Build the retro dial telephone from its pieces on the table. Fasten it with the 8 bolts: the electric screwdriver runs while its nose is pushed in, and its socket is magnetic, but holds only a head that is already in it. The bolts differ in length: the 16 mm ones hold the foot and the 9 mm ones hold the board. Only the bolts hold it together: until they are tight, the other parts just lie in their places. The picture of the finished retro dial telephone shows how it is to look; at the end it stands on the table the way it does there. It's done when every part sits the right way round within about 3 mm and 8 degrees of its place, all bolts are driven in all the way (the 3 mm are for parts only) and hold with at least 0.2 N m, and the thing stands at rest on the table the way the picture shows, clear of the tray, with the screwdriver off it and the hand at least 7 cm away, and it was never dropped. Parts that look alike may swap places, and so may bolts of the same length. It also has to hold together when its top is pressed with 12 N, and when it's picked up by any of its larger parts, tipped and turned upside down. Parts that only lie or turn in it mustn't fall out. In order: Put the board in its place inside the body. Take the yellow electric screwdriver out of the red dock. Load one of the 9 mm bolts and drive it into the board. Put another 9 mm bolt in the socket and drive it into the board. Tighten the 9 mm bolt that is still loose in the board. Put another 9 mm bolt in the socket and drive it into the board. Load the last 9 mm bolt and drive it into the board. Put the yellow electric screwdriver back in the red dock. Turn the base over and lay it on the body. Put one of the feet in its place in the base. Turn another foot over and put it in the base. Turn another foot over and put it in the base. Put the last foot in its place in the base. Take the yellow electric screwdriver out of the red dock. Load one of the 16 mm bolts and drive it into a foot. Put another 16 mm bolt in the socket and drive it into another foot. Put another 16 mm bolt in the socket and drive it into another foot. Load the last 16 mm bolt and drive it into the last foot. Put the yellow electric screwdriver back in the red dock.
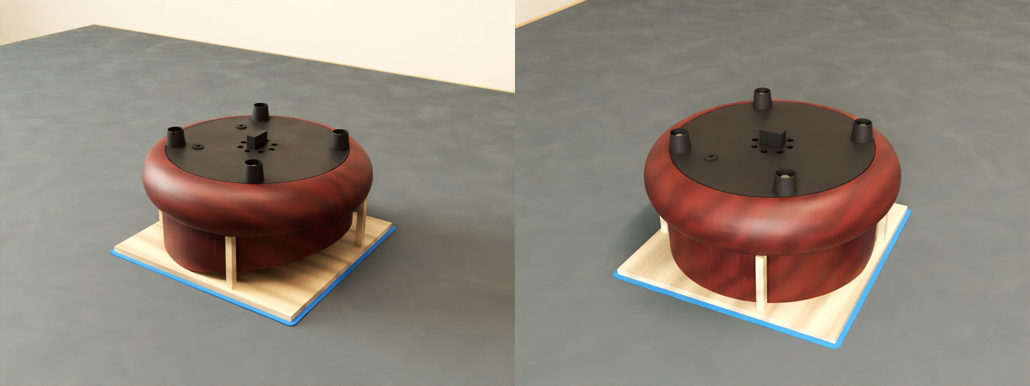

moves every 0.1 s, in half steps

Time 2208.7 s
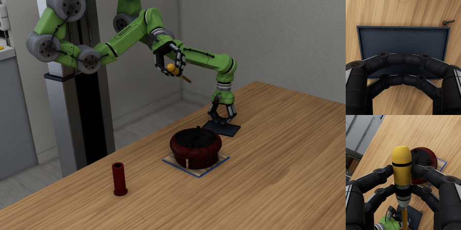C525 R496635650534562430416554507022t519480645i518518644m482518645r482480645e414623655 L545707676493599488412500548000t518506630i518495630m482494630r482505631e483626718

R471528531532522492500i499463477r499538478
R481544518531522494500i499463478m499461476
R490558509530522496500i499463478m499461476r499538479
R494566504530522496500i499463478m499461476r499538479
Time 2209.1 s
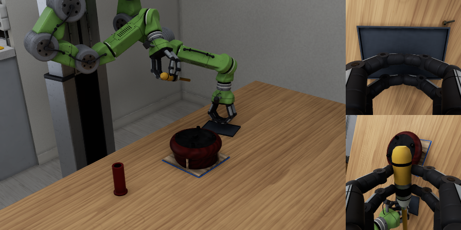C525 R492645655528576441422554532022t519480645i518518644m482518645r482480645e412623654 L545707676493599488412500548000t518506630i518495630m482494630r482505631e483626718

R495568502530522496500r499538478
R495568502528522495500r499538478
R493570501528524495500r499538478
R492570503529524498500r499538478
